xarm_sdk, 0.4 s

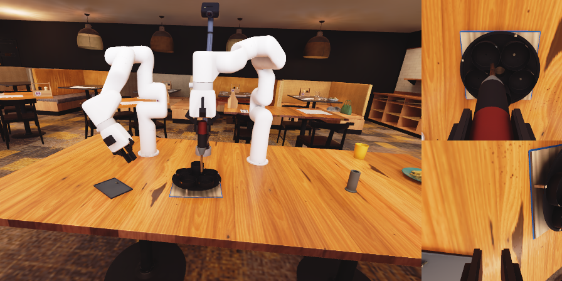R 401 -287 122, 0 55 -84, 8 83 55, 18. L 427 36 279, -4 1 -100, 11 -99 -2, 37. Camera 1243 126 488, -95 -6 -30, -8 100 4
right.set_servo_cartesian([400.9, -287.2, 122.0, 146.7, -2.5, 176.2])
right.set_gripper_position(172)
left.set_servo_cartesian([426.8, 36.1, 279.0, -179.0, 2.4, 6.5])
left.set_gripper_position(350)

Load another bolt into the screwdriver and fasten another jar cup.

right.set_servo_cartesian([414.8, -308.0, 112.5, 160.6, 12.7, 212.4])
right.set_gripper_position(148)
left.set_servo_cartesian([431.2, 55.0, 253.1, -178.9, 2.4, 6.6])
left.set_gripper_position(0)
